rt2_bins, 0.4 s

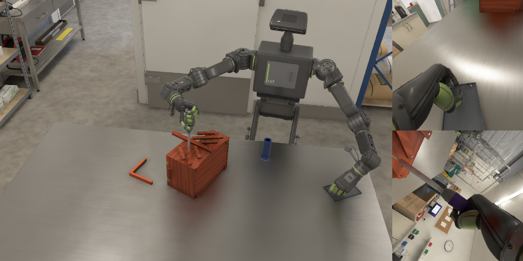R 755 -320 1146, 98 17 -11, -18 98 -9, 0, tips 35 63 103, 20 37 69, 6 36 68, -9 33 64, -22 38 54. L 562 332 782, -17 -24 -96, -81 59 0, 0, tips 18 -36 106, 18 -58 108, 6 -43 74, -10 -40 66, -21 -39 59. Base. Camera 1984 52 2090, -77 -21 -60, -27 96 1

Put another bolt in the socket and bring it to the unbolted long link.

0 121 125 129 128 128 128 255 128 128 128 128 128 128 128 128 128 128 128 128 128 128 128 128 128 128 128 128 128 255 128 128 128 128 128 128 128 128 128 128 128 128 128 128 128 128 128 128
